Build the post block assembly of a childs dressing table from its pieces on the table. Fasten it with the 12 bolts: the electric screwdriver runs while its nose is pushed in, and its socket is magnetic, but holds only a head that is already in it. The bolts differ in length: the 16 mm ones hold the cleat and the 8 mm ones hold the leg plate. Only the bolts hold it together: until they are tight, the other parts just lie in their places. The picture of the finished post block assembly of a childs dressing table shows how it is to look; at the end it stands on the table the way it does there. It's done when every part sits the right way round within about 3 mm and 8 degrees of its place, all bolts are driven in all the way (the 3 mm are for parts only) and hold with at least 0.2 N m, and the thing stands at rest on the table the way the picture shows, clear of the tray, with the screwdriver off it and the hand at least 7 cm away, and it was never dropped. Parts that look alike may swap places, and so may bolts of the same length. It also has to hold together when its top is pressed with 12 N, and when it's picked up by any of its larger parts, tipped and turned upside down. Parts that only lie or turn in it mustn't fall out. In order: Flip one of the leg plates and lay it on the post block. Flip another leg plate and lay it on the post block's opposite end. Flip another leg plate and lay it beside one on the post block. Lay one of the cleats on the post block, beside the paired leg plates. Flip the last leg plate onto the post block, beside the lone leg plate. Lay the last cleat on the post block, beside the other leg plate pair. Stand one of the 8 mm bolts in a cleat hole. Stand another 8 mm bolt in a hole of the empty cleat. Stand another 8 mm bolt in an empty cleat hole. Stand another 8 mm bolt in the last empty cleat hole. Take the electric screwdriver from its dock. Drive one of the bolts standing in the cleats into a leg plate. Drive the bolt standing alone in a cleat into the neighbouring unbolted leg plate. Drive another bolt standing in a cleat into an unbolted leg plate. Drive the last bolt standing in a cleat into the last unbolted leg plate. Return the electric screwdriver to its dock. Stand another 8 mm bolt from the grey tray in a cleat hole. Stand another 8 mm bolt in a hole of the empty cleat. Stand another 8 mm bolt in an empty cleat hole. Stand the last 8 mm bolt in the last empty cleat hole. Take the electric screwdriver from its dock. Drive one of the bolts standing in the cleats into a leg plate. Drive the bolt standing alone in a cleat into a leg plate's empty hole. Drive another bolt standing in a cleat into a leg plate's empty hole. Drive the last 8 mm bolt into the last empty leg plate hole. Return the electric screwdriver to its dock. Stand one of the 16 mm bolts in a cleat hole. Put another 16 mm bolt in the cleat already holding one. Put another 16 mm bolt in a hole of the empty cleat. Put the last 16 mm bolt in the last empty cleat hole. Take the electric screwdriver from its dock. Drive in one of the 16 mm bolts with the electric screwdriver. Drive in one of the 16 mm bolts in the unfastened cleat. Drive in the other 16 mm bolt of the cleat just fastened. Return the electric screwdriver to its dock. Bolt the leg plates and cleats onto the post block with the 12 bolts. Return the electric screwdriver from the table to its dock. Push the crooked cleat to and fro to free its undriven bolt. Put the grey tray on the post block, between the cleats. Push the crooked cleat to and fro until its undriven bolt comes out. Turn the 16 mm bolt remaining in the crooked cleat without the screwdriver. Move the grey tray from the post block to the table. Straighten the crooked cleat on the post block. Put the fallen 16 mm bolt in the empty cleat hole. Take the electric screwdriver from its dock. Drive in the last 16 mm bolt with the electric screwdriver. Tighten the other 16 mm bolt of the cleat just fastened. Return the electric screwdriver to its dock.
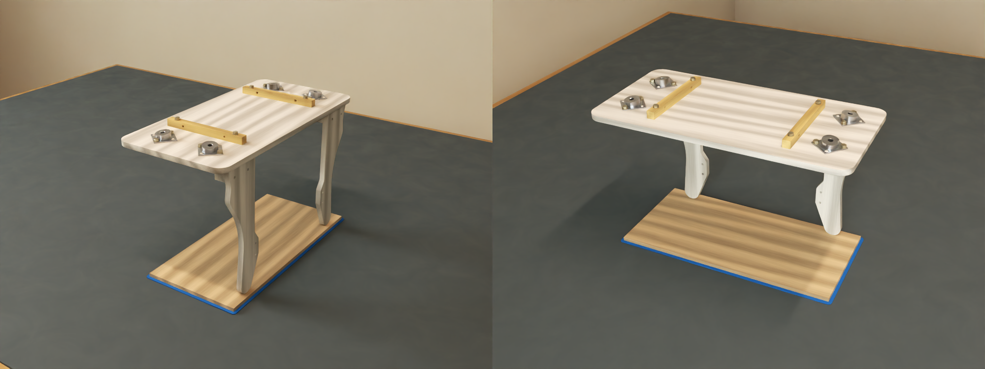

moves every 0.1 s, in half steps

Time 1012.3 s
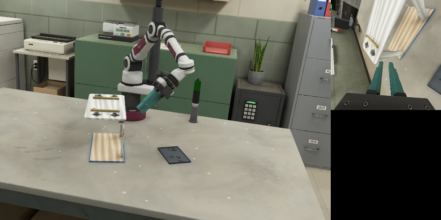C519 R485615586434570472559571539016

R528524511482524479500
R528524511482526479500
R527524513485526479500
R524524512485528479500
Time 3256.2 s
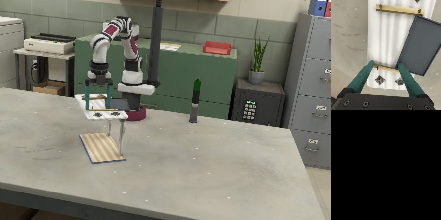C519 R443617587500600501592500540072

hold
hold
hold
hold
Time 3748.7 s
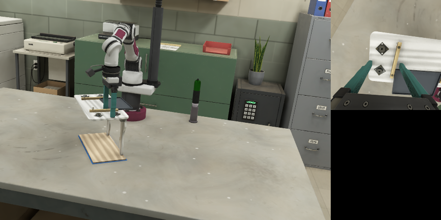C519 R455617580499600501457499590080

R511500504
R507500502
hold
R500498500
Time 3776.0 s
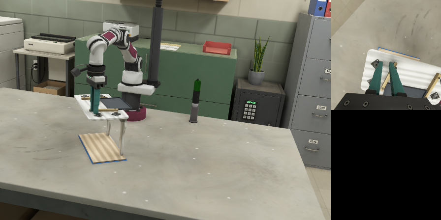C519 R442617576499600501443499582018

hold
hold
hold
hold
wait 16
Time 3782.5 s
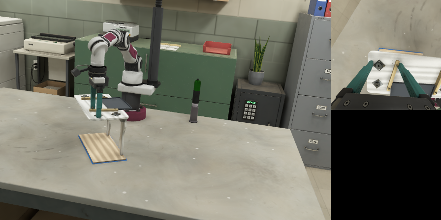C519 R443618575499600501457499590074

hold
R501504502
hold
R500502500502498499500
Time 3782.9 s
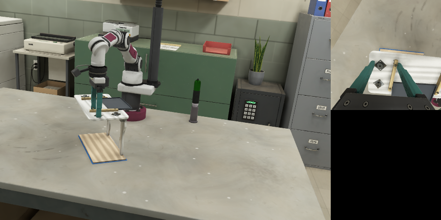C519 R443618574499600500458499591065

R502502499
hold
hold
hold
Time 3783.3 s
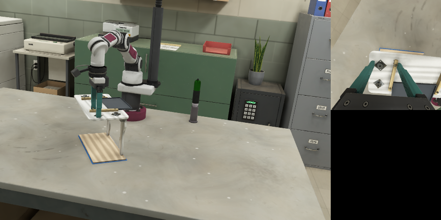C519 R443618574499600501458499591065

hold
hold
hold
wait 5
R502502499500498500514
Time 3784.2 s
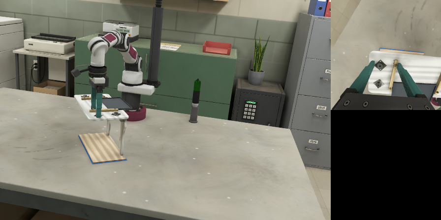C519 R443618574499600501458499591065

hold
hold
hold
R500500500500498500500
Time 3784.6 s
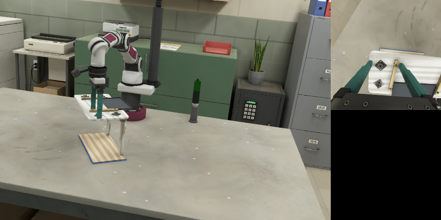C519 R444618574499600501458499591079

hold
R501498502
R502498503
R514498509
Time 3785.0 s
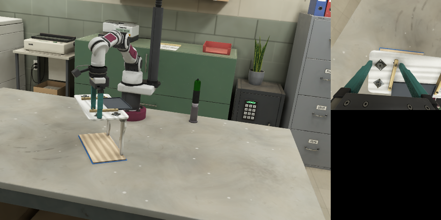C519 R444618575499600501457499590079

R534498515
R547498520
R550498520
R542500516
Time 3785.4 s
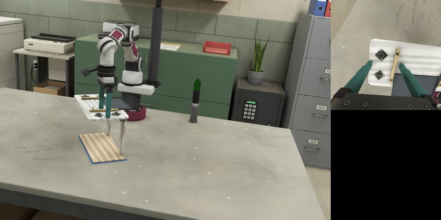C519 R451617578499600501457499590079

R528500511
R519500508
R512498506
R509500506
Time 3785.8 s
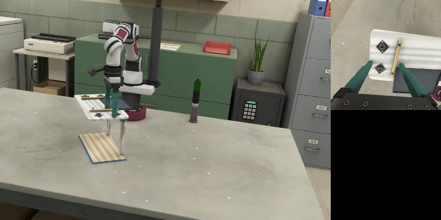C519 R457617580499600501457499590079

hold
R500498500
R496496498
R496496498
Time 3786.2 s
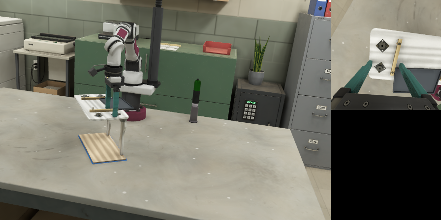C519 R457617580499600501457499590079

hold
hold
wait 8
R500494500
R500486500
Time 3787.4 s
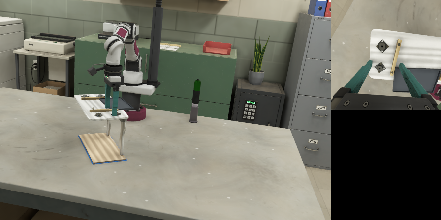C519 R457616580499600501457499590079

R500482500
R500480500
R500484500500528500500
R500494500500572500500
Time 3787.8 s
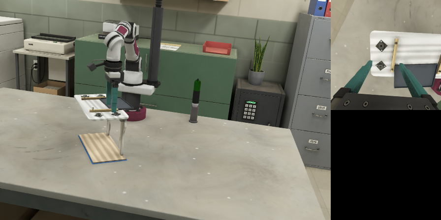C519 R457612580499600501470499596079

R499500498500602500500
R499502498500610500500
R500500500500612500500
R500500500500614500500
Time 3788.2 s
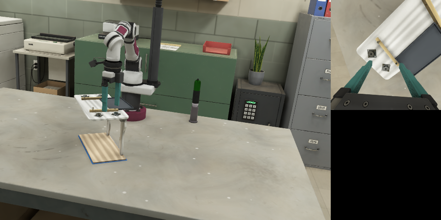C519 R456613580500600501548500588079

R500500500500612500500
R498502501500612500500
R485500524500588500500
R465498556500550503500
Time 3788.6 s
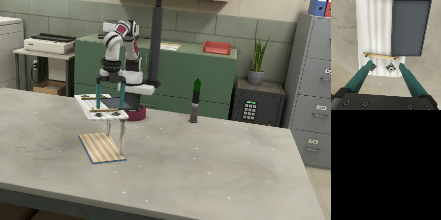C519 R454613583500600500593501536079

R448498578499524506500
R444498586499516506500
R442496590501516504500
R442496590502516506500
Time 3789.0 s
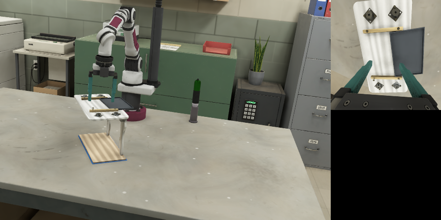C519 R444612599497600498597504525079

R442496590502516506500
R443498587502516506500
R457498567502512506500
R479500533
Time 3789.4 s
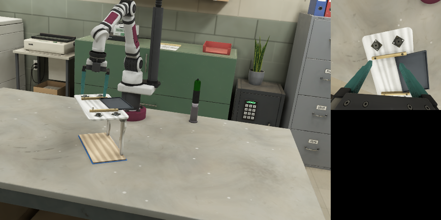C519 R433612616492600498599508514079

R494504509
R498514501
R498516501
R498514501
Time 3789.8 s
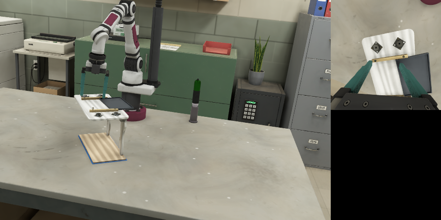C519 R432614617492600499599508514079

R500512500
R500510500
R500506500
R500504500
